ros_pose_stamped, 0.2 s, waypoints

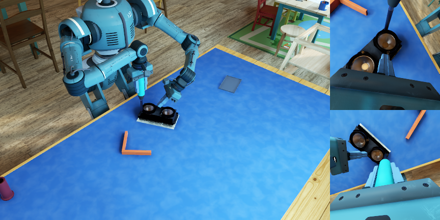R 364 -103 192, 1 0 -100, -16 -99 0, 33. L 406 -16 68, -36 -53 -77, -83 55 0, 0. Base. Camera 1230 -883 1056, -51 56 -65, 73 68 2
right_pose: {position: {x: 0.3638, y: -0.1029, z: 0.1923}, orientation: {x: 0.997, y: -0.079, z: 0.007, w: 0.001}}
right_gripper: {position: 0.0332}
left_pose: {position: {x: 0.4062, y: -0.0164, z: 0.0685}, orientation: {x: 0.444, y: -0.829, z: 0.159, w: 0.301}}
left_gripper: {position: 0.0000}
base: {forward: 0.0000, left: 0.0000, turn_left: 0.000}

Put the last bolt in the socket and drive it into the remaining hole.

right_pose: {position: {x: 0.3638, y: -0.1029, z: 0.1881}, orientation: {x: 0.997, y: -0.079, z: 0.005, w: 0.000}}
right_gripper: {position: 0.0000}
left_pose: {position: {x: 0.4053, y: -0.0169, z: 0.0636}, orientation: {x: 0.444, y: -0.830, z: 0.156, w: 0.299}}
base: {forward: -0.0001, left: -0.0005, turn_left: 0.000}
